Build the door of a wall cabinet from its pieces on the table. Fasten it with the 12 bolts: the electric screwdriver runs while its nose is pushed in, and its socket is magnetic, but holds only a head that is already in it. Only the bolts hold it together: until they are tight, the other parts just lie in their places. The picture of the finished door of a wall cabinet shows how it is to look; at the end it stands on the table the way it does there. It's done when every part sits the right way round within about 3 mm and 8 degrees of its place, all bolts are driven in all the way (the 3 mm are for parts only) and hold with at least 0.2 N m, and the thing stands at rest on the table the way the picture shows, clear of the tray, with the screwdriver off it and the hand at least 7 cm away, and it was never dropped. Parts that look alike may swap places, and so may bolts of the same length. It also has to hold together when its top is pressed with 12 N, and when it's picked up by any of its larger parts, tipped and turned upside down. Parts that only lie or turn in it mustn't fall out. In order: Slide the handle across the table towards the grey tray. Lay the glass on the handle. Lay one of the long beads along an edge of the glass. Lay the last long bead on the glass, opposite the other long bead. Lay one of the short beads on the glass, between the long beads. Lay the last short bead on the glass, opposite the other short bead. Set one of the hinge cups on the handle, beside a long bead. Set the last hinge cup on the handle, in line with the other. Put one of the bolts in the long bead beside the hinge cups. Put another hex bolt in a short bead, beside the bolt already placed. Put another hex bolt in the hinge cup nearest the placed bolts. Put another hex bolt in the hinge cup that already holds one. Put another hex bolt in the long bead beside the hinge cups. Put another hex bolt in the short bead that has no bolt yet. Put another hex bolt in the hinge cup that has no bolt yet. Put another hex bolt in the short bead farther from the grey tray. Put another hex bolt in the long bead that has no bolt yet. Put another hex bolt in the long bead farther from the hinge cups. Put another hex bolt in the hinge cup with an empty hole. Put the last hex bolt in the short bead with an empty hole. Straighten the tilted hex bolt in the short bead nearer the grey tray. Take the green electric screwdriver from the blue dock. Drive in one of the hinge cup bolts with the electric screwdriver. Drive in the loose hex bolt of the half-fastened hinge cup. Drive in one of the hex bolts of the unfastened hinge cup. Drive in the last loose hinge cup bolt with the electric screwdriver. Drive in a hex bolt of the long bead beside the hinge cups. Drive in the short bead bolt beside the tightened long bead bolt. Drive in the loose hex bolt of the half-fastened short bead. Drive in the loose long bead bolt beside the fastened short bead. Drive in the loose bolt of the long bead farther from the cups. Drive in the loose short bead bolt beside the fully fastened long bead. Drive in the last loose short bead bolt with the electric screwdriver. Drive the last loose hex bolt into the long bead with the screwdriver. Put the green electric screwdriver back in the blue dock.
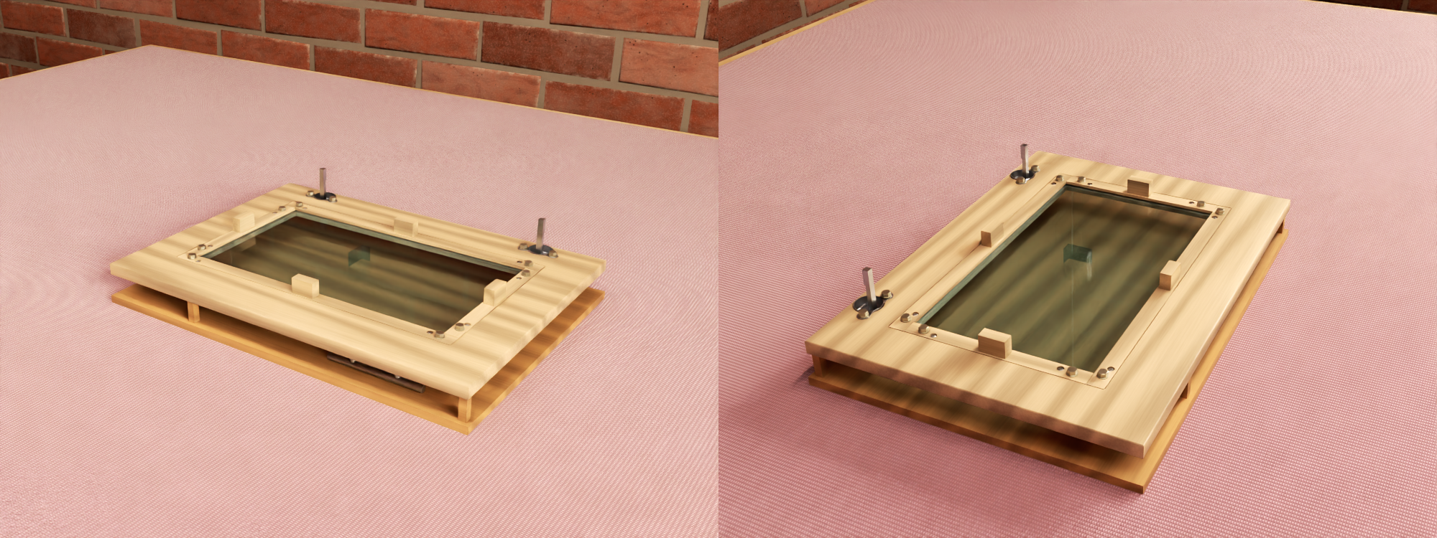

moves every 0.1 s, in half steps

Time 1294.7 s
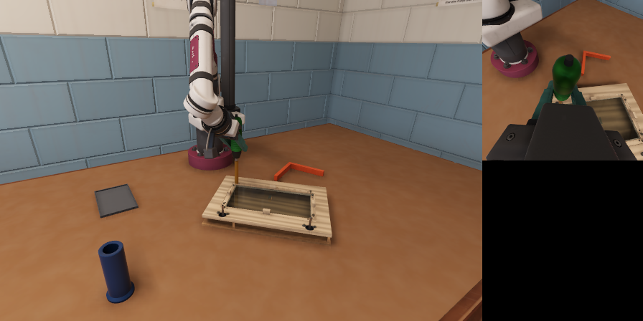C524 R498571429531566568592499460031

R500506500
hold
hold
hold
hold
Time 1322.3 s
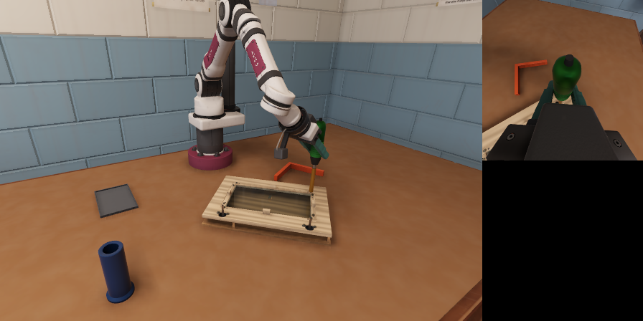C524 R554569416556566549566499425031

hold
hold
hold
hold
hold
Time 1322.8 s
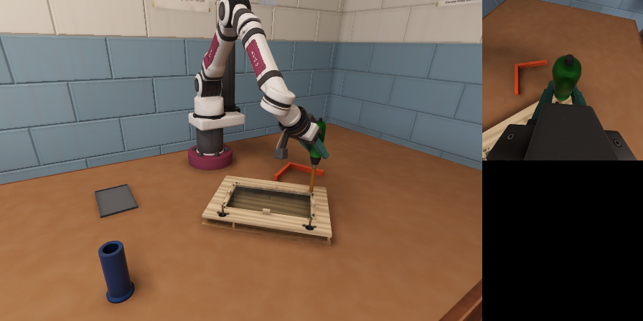C524 R554569416556566549566499425031

hold
R502504500
hold
R500504500
R500506500
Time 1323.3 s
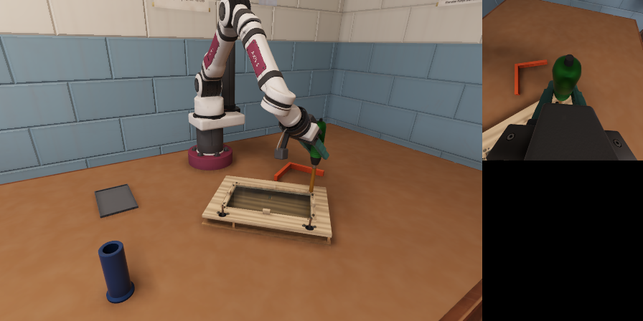C524 R554570416556566549566500425031

hold
R502506500
hold
hold
hold
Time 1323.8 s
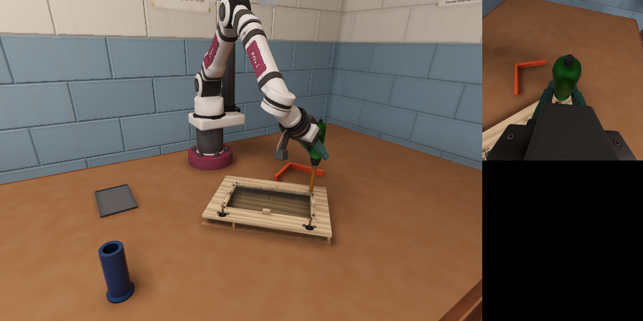C524 R554570416556566549566500425031

R500504500
hold
hold
hold
hold
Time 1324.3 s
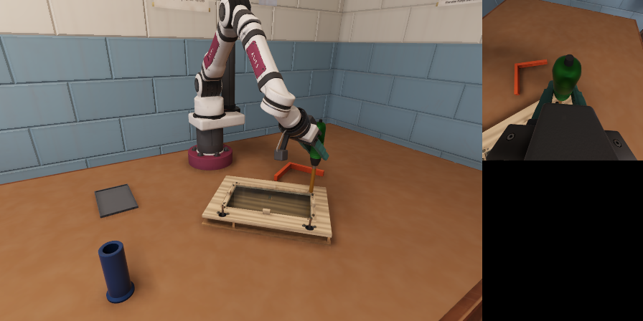C524 R554570416556566549566500425031

hold
hold
hold
hold
hold
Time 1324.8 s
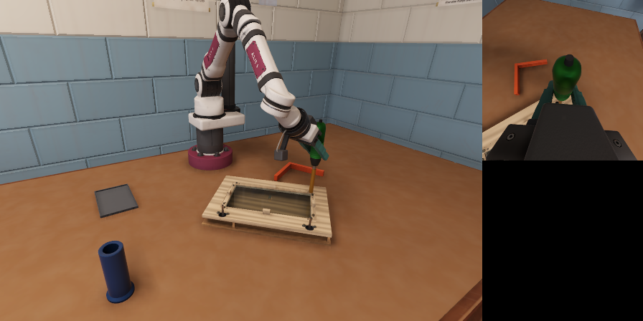C524 R554570416556566549566500425031

hold
hold
hold
hold
hold
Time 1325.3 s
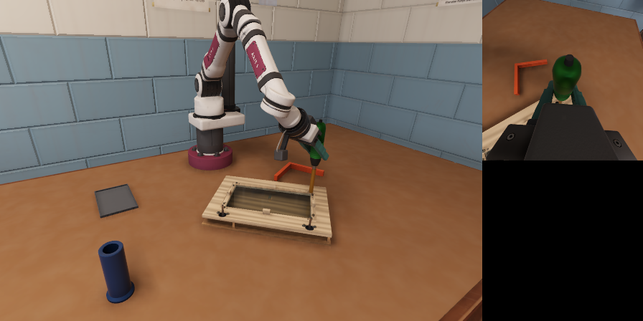C524 R554570416556566549566500425031

hold
hold
hold
hold
hold
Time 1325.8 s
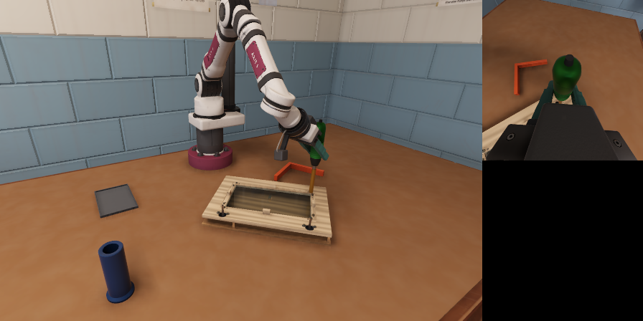C524 R554570416556566549566500425031

hold
hold
hold
hold
hold
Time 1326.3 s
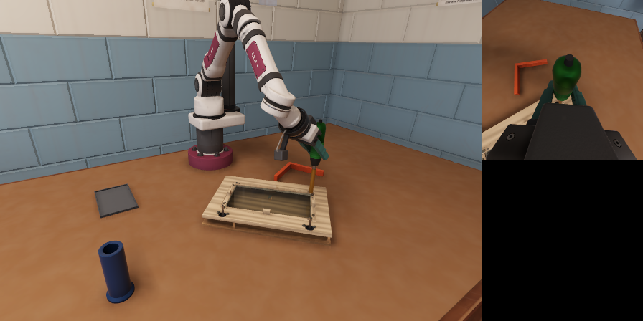C524 R554570416556566549566500425031

hold
hold
hold
hold
hold
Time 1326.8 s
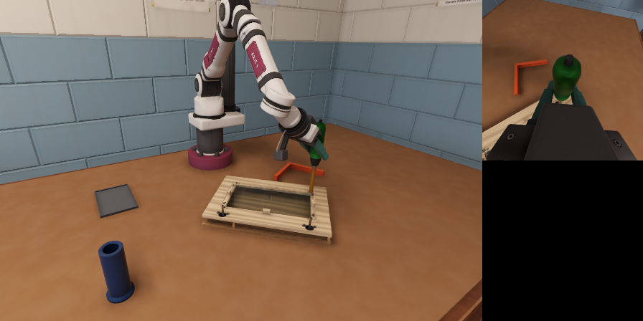C524 R554570416556566549566500425031

hold
hold
hold
R500506500
R500508498
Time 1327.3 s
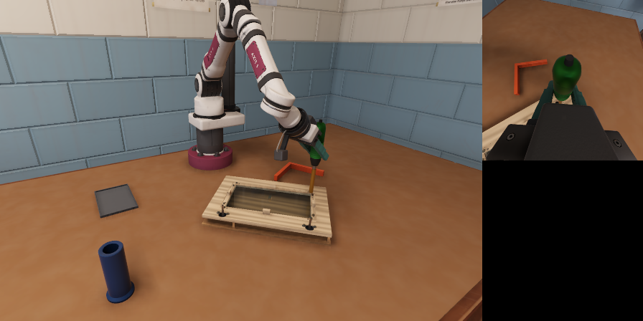C524 R554570416556566549566500425031

hold
R500506500
hold
hold
R502506500
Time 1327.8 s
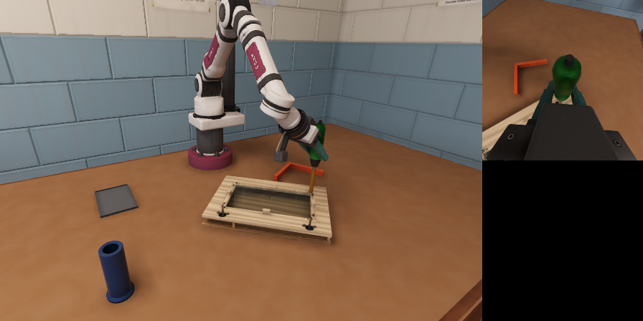C524 R553571416556566550566500425031

hold
hold
hold
hold
hold
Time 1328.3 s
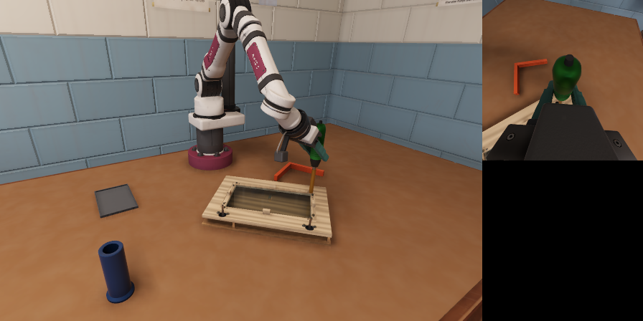C524 R554571416556566550566500425031

hold
hold
hold
hold
hold
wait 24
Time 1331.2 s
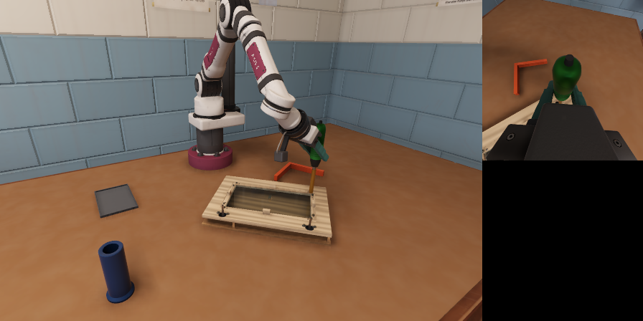C524 R554571416556566549566500425031

hold
hold
hold
hold
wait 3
R500502500
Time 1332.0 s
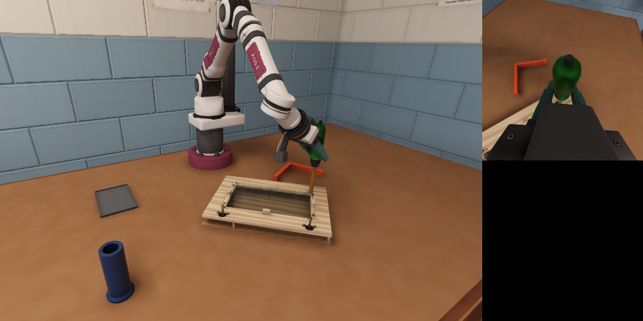C524 R554571416556566549566500425031

R498502502498500498500
R497504503497500497500
R494504507495500497500
R492504508493500494500
R492504508493500494500
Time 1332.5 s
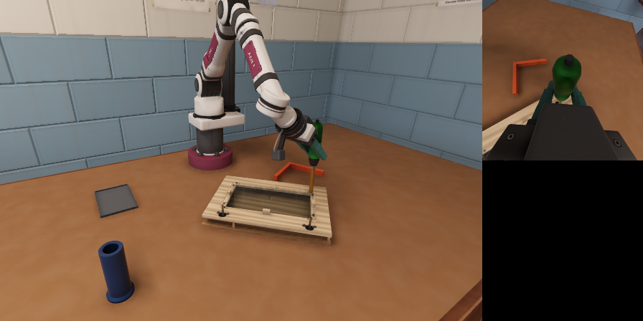C524 R553571417559566547566494425031

R492506508493500494500
R494504509493500494500
R494504509491500496500
R494506511491498494500
R492506510491498494500
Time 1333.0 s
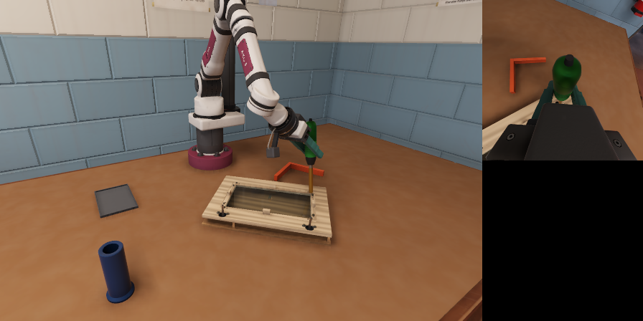C524 R551571419564565541565484426031

R492506508493500494500
R492506508493500494500
R492506510493498494500
R492506510493498494500
R492508510493500494500
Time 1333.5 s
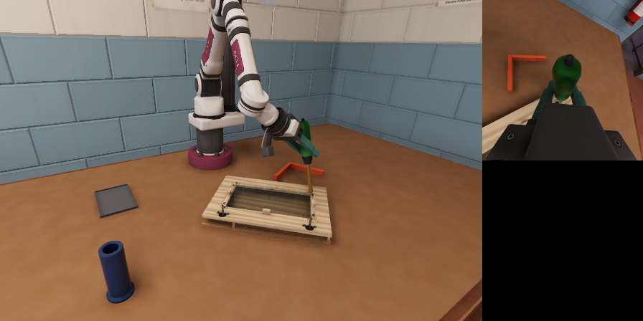C524 R549571421568564536563473428031

R492508508493500494500
R492508508493500494500
R494508507493498496500
R497506505494498499500
R497506503497500497500
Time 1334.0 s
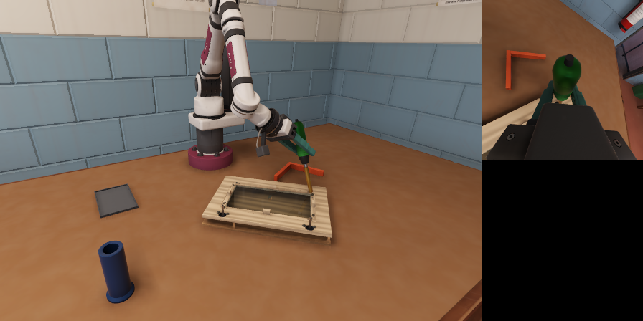C524 R547572423572562531562463431031

R497506503
R499504504498500500500
hold
hold
hold
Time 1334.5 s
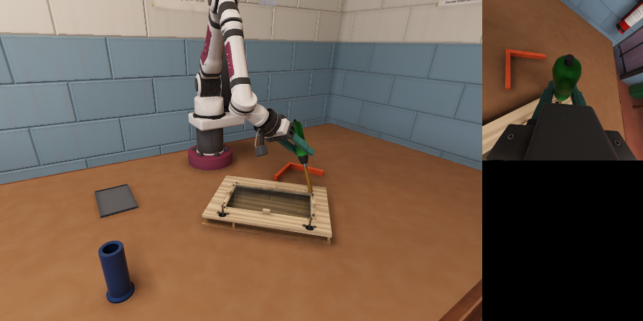C524 R547572424573561530561461431031

R500502500
R500500500
R500500500
R500500502
R500498502
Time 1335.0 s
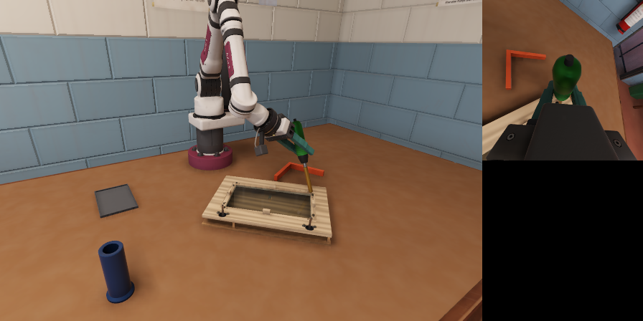C524 R546572424573561530561461431031

R500496502
R498494502
R498492502
hold
hold
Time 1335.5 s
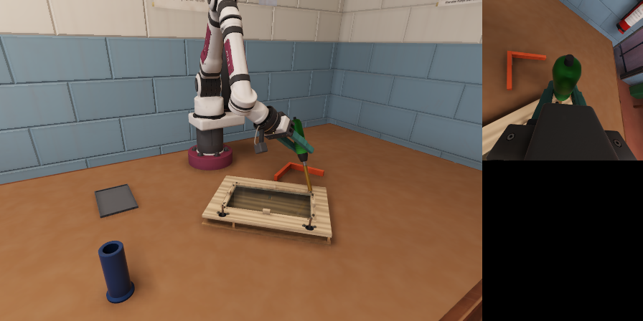C524 R546571424573562530561462431031

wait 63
R500496500
R500488500502506498500
R499480496506514499500
R501482488512524501500
R502488482516534500500
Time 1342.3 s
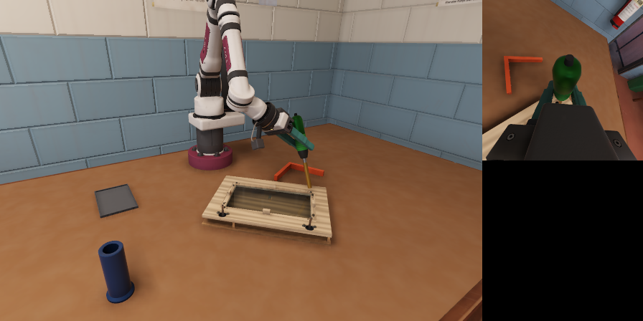C524 R546568423576560525554465423031

R501492476520540500500
R502492472522544501500
R502490472523546499500
R502490472523546499500
R503494470523546499500
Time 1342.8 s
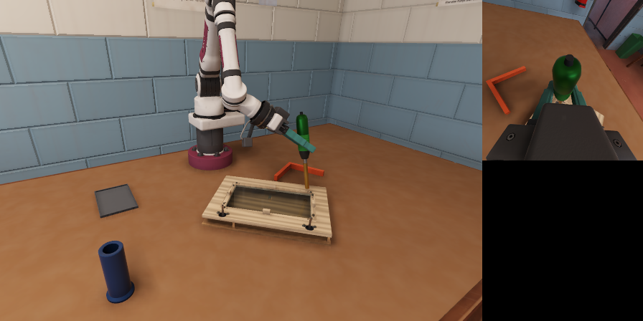C524 R547566416582557505518482403031

R505492468523546497500
R503492468525544497500
R503492468526544495500
R503496470522542495500
R502496474519536496500
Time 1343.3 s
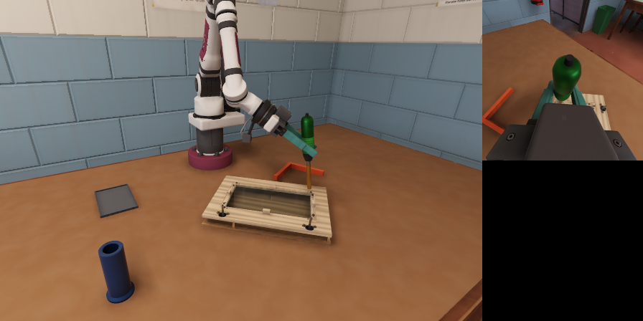C524 R548564408582555485481503402031

R502498480515528495500
R503502486511518496500
R501508494506508499500
R498508498502504500500
hold
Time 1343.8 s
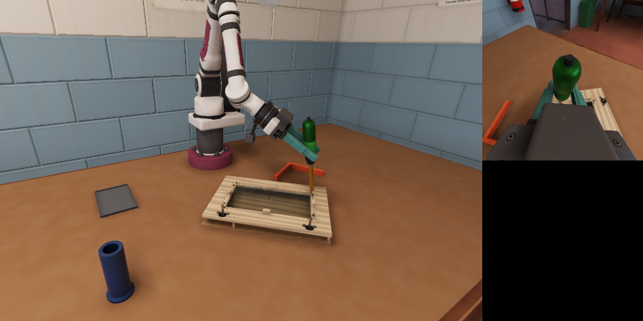C524 R548566404580555476463514408031

hold
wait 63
R500500500
R502504500
R504506499
R504508499
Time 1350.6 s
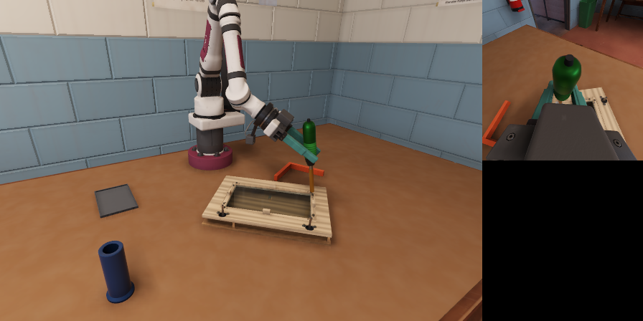C524 R548566404580555476463514408031

R502508500
R500508500
R500506500
hold
R500502500
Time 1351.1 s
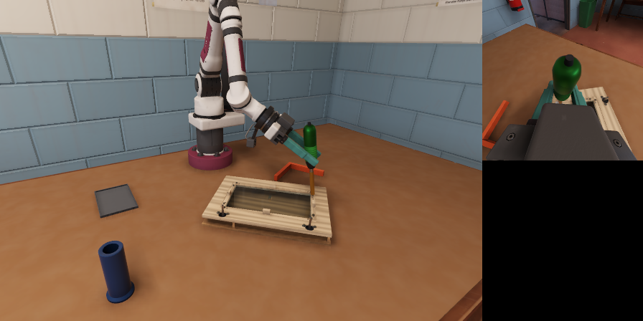C524 R549569404580555476463514408031

R500502500
R502504502
R502506502
hold
R500506500
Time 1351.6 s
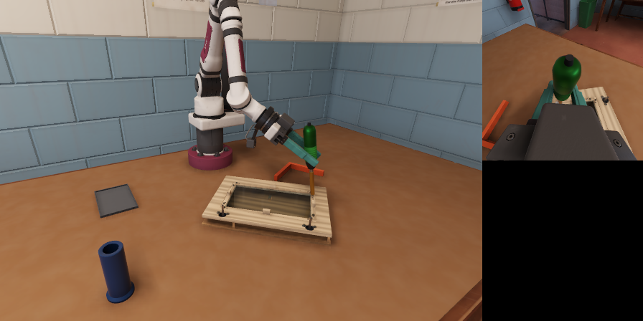C524 R549569404580555476463514408031

hold
R500504500
R500504500
hold
hold
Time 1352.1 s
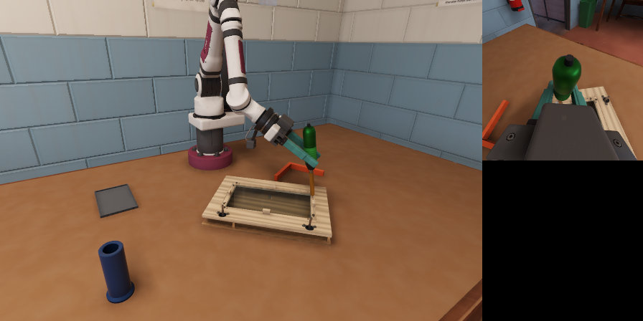C524 R549569404580555476463514408031

hold
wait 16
R500502500
R500500500498500502500
R504500501497500505500
R508500502496500507500
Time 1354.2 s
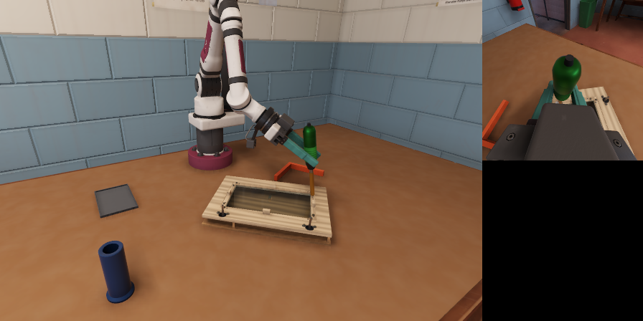C524 R549569405580556476463513408031

R507500504496500509500
R507500504494500509500
R509500504494500509500
R509500504496500509500
R509502504496500509500
